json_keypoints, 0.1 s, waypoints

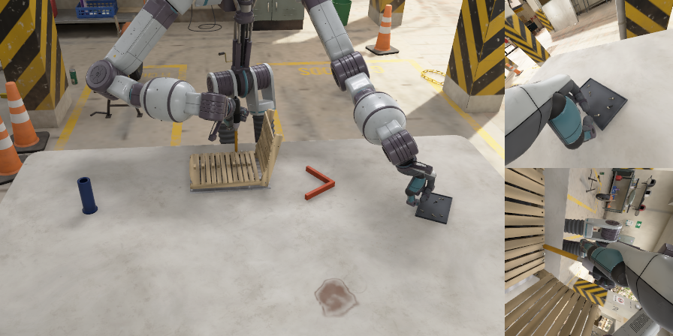R 305 -124 161, 7 90 -44, -99 2 -13, 0, tips 85 117 98, 31 59 101, 7 49 87. L 820 209 25, 12 -4 -99, 27 -96 7, 2, tips 24 -42 133, 27 -75 136, 9 -54 93. Base. Camera 1711 -815 966, -75 37 -54, 44 90 0
{"right": {"points": [295.7, -231.3, 213.9, 314.5, -124.0, 162.7, 294.7, -123.6, 160.1], "thumb": [85.1, 117.1, 97.6], "index": [31.4, 59.0, 101.0], "middle": [6.5, 49.2, 87.0]}, "left": {"points": [805.8, 213.2, 144.3, 823.4, 198.0, 26.0, 817.5, 219.0, 24.5], "thumb": [24.2, -42.0, 133.2], "index": [26.8, -74.6, 135.7], "middle": [8.7, -54.0, 93.0]}, "base": [0.0, 0.0, 0.000]}

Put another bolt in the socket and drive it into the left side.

{"right": {"points": [295.8, -231.5, 215.5, 314.6, -124.0, 164.7, 294.8, -123.6, 162.0], "thumb": [83.3, 117.6, 98.3], "index": [31.5, 58.1, 96.8], "middle": [7.2, 50.9, 81.9]}, "left": {"points": [806.9, 212.8, 145.1, 824.0, 198.7, 26.7, 818.4, 219.0, 25.4], "thumb": [24.2, -41.9, 133.2], "middle": [8.0, -54.0, 92.8]}, "base": [0.2, -0.7, 0.001]}
